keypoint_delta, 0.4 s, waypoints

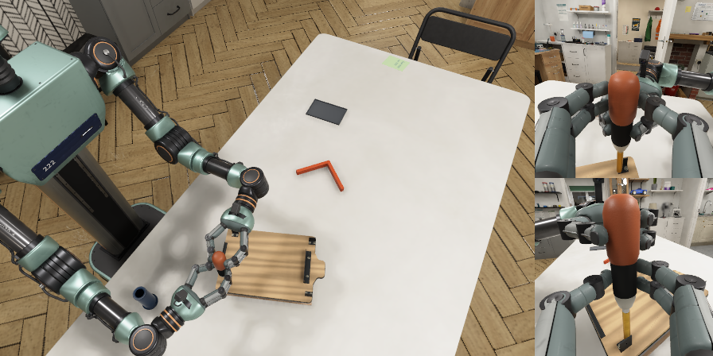R -167 887 312, 66 4 75, 75 -2 -66, 22, tips 0 -20 144, 12 20 147, -12 20 147. L -162 839 321, -36 4 -93, -93 0 36, 27, tips 0 22 145, 12 -22 146, -12 -23 146. Base. Camera 1088, -4 83 56, 100 5 0

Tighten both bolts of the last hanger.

R501496499511500490489501509t500530484i500472488m500472487 L502496499511500497483500507t500468483i500526490m500527489 B500500500
